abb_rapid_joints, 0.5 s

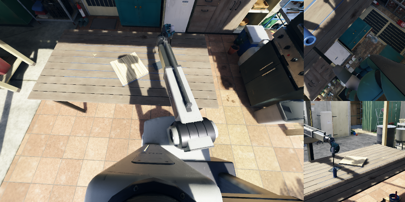R joints -11 82 198 -81 -29 -10, 909 27 282, 57 -81 -10, 79 58 -19, 26, tips 16 26 122, 22 69 122, 5 65 124, -12 63 119, -27 66 108. Torso joints 690. Base. Camera 11 173 884, 36 1 -93, 3 -100 0
MoveAbsJ [-10.7,82.2,197.8,-80.6,-28.5,-10.0], vmax, fine, tool0;
g_MoveTo 25.8;
Set_thumb [15.7,26.2,121.7];
Set_index [21.6,68.7,122.5];
Set_middle [5.0,65.3,123.8];
Set_ring [-12.0,63.5,119.3];
Set_little [-27.2,66.1,107.5];
Set_torso [690.2];
Set_base [0.0,0.0,0.0];

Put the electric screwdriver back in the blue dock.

MoveAbsJ [-8.9,84.4,222.1,-65.1,-30.6,-22.2], vmax, fine, tool0;
g_MoveTo 10.9;
Set_thumb [16.4,65.9,101.4];
Set_index [21.1,57.8,120.4];
Set_middle [4.9,38.6,109.1];
Set_ring [-11.0,60.5,118.3];
Set_little [-27.1,66.0,107.5];
Set_base [-0.1,0.0,0.0];
